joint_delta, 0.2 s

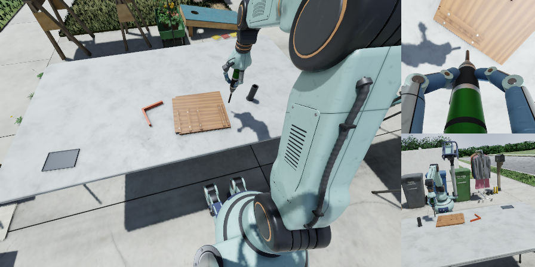R joints 10 19 86 2 65 -10, 503 -84 208, 0 -1 -100, 100 -1 0, 27, tips 0 -22 146, 17 9 147, -20 13 146. Torso joints 180. Base. Head -14 62. Camera 41 194 650, 46 -11 -88, -24 -97 0

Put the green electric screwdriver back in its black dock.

R500499499500502500485t500529483i466481473m533478475 B500500500 E499499
